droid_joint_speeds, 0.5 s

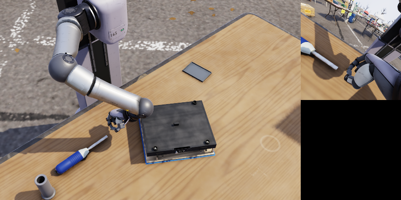R joints 103 42 50 94 -68 -98 -129, 392 -246 794, 1 -37 -93, -100 0 -1, 0, tips 15 33 90, 16 44 91, 6 37 56, -9 35 50. Torso joints 697. Base. Camera 996 -599 1788, -48 43 -77, 66 75 1

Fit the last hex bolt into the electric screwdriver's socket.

[-0.03, 0.00, -0.02, -0.03, -0.02, 0.02, -0.03, 1.00, 0.000, 0.000, 0.000, 0.000, 0.000, 0.000, 0.000, 0.000, 0.000, 0.000, 0.000, 0.000, 0.000, 0.000, 0.000, 0.000]
